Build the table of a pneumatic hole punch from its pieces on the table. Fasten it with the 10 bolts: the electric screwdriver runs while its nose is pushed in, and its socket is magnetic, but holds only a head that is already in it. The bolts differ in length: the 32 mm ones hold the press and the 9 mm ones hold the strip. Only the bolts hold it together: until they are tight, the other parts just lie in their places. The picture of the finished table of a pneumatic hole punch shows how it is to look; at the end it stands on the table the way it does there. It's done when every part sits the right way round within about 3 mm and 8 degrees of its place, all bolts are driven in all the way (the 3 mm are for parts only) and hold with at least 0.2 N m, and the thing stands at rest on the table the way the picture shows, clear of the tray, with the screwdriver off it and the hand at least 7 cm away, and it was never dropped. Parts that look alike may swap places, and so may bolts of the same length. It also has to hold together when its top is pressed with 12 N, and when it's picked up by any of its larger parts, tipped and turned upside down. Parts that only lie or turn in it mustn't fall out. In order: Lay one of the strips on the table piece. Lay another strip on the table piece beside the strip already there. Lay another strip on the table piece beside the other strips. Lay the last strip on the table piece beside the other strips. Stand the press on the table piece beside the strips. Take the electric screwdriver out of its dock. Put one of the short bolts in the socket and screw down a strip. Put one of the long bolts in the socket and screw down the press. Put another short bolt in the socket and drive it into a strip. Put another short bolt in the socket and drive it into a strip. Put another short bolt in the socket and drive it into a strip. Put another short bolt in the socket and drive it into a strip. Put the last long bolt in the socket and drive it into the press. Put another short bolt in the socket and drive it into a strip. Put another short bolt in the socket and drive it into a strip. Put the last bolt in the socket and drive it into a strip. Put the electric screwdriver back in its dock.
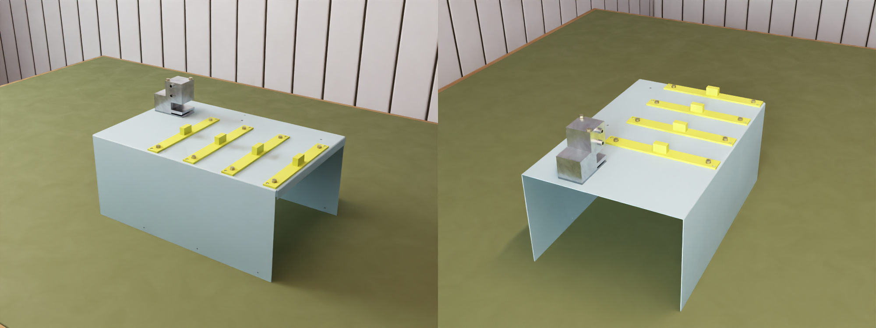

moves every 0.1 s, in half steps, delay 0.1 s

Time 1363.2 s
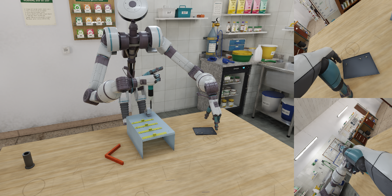C522 R519583572560500580580496440000t584618598i532550583m507549584e391637615 L616670568494598518466481592075t521507653i521377655m508445593e612612697

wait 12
R500506498
R500504498 L498502500
R500500500 L492508500
R500494500 L484516503
R498484500 L482522503
R498474500 L486522503
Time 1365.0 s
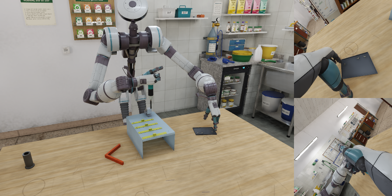C522 R519582572560499580580497440000t584618598i532550583m507549584e391637615 L614672569493598518466481592075t521507653i521377655m508445593e611613698

R500464500 L490516501
R500466502 L494512502
R500478502500500500500 L496508504
L494506506
